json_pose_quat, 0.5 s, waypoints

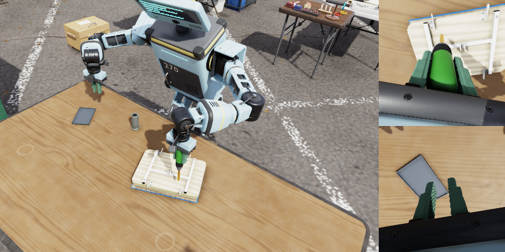R 401 -331 164, 0 0 -100, -26 97 0, 20. L 558 350 218, -1 0 -100, 2 -100 0, 33. Base. Camera 1232 803 1094, -64 -40 -65, -58 81 7
{"right": {"position": [0.401, -0.331, 0.164], "rotation": [0.001, -0.131, 0.991, 0.000], "gripper": 0.020}, "left": {"position": [0.558, 0.350, 0.218], "rotation": [0.002, 1.000, 0.008, -0.004], "gripper": 0.033}, "base": [0.000, 0.000, 0.000]}

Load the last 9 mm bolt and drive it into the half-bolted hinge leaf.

{"right": {"position": [0.401, -0.331, 0.165], "rotation": [0.001, -0.130, 0.991, 0.001]}, "left": {"position": [0.567, 0.379, 0.207], "rotation": [-0.001, 1.000, 0.008, -0.002], "gripper": 0.023}}
